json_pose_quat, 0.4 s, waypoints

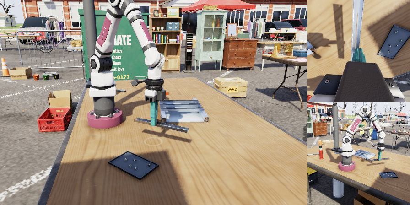R 197 -262 93, -2 0 -100, -60 -80 1, 0. Camera 49 -1078 455, 17 93 -32, 98 -18 0
{"arm": {"position": [0.197, -0.262, 0.093], "rotation": [0.005, 0.948, -0.319, -0.007], "gripper": 0.000}}

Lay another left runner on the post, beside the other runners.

{"arm": {"position": [0.300, -0.134, 0.087], "rotation": [0.000, 0.982, -0.190, -0.003]}}
